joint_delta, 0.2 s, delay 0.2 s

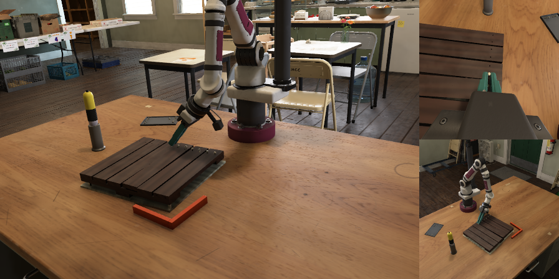R joints -11 34 135 -87 47 150, 299 -97 65, 11 -62 -78, -98 -17 0, 6. Camera 1049 673 506, -71 -59 -38, -62 78 -7

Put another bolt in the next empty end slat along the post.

R498505498498500505515
